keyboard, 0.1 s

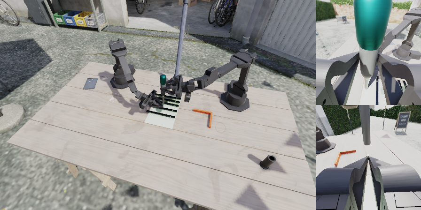R 0 750 686, 85 28 -45, -47 0 -88, 2. L 9 592 680, -95 26 16, 17 0 99, 29. Camera 1683, -2 73 68, 100 3 0

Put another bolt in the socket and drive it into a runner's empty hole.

R> r1 x2 L> x10
